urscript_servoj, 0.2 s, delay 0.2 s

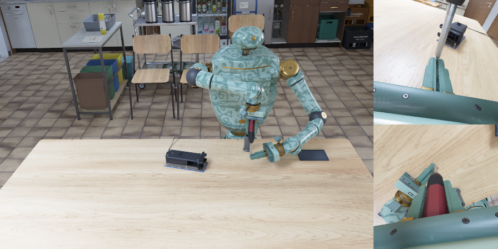R joints 120 11 -103 85 -101 99 -117, 510 -10 217, -2 1 -100, -38 -92 0, 30. L joints 44 33 -55 91 -69 42 -93, 507 1 66, 17 -97 -17, -99 -17 1, 2. Torso joints 246. Base. Camera 1987 -254 1078, -87 -4 -48, -2 100 -4
servoj([2.0888, 0.1917, -1.8002, 1.4832, -1.7590, 1.7292, -2.0482]) # right
rq_move(186) # right
servoj([0.7598, 0.5676, -0.9551, 1.5901, -1.2043, 0.7344, -1.6168]) # left
rq_move(251) # left
set_torso([0.246])
set_base([0.000, 0.000, 0.0000])

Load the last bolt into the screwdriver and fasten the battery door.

servoj([2.0720, 0.1902, -1.8034, 1.4843, -1.7627, 1.7148, -2.0408]) # right
rq_move(255) # right
servoj([0.7529, 0.5679, -0.9454, 1.5953, -1.1960, 0.7365, -1.6291]) # left
rq_move(255) # left
set_base([0.000, 0.000, 0.0001])
